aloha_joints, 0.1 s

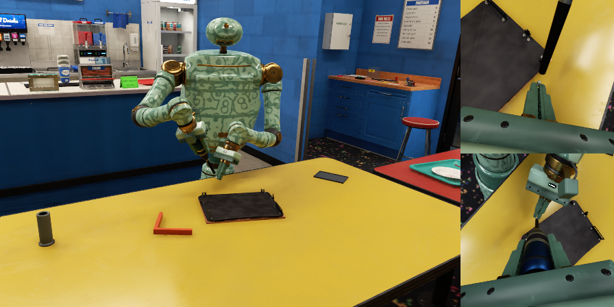R joints 59 30 -43 84 136 -134 -66, 479 -151 220, -29 43 -85, 39 87 31, 36. L joints 25 3 -48 101 47 -96 -154, 419 -69 83, 30 -42 -86, -82 -57 -1, 2. Torso joints 354. Base. Camera 1896 -332 661, -93 19 -30, 19 98 3
[0.442, 0.044, -0.844, 1.758, 0.817, -1.678, -2.683, 0.01, 1.028, 0.516, -0.743, 1.462, 2.375, -2.345, -1.148, 0.33, 0.354, 0.000, 0.000, 0.000]

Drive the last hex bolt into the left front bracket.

[0.442, 0.044, -0.844, 1.759, 0.816, -1.678, -2.683, 0.00, 0.997, 0.510, -0.706, 1.464, 2.368, -2.351, -1.230, 0.00, 0.354, 0.000, 0.000, 0.000]
